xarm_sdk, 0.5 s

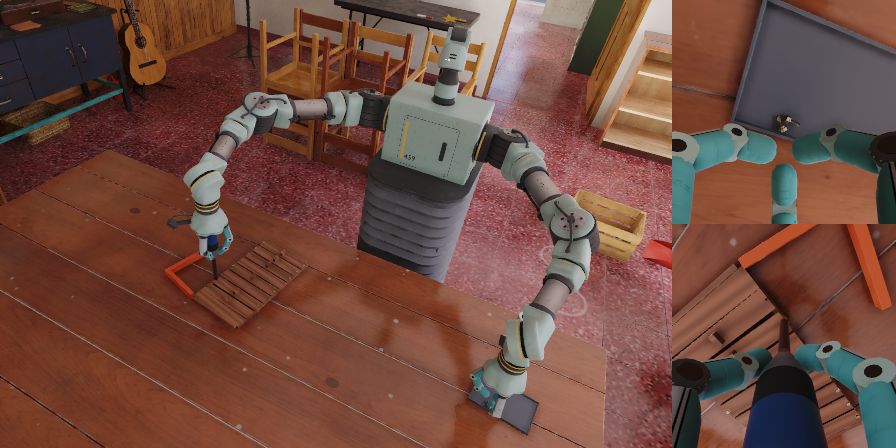R 612 -408 124, 1 -1 -100, -96 -26 0, 21, tips 0 -18 146, 18 7 146, -15 9 146. L 606 390 35, 1 0 -100, -67 74 0, 14, tips 0 15 133, 13 -7 133, -13 -7 132. Base. Camera 1289 244 997, -71 -30 -64, -45 89 8
right.set_servo_cartesian([611.7, -407.7, 124.1, -179.8, -0.6, -74.6])
right.set_gripper_position(126)
right.move_thumb(0.0, -18.4, 145.7)
right.move_index(17.7, 7.4, 146.0)
right.move_middle(-15.4, 9.0, 145.7)
left.set_servo_cartesian([605.7, 390.2, 35.2, -180.0, 0.4, -137.6])
left.set_gripper_position(82)
left.move_thumb(0.0, 15.0, 132.5)
left.move_index(13.0, -7.3, 132.6)
left.move_middle(-12.8, -7.2, 132.3)
base.move(0.0, 0.0, 0.0)

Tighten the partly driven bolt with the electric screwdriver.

right.set_servo_cartesian([611.6, -408.7, 123.1, -179.8, -0.7, -74.7])
right.set_gripper_position(37)
right.move_thumb(-1.0, -0.5, 135.7)
right.move_index(-13.1, -2.9, 125.9)
right.move_middle(9.6, -8.0, 126.7)
left.set_servo_cartesian([605.6, 390.4, 35.3, -180.0, 0.4, -137.6])
left.set_gripper_position(83)
left.move_index(13.5, -8.2, 132.5)
left.move_middle(-12.9, -7.0, 132.1)
base.move(0.0, -0.1, 0.0)
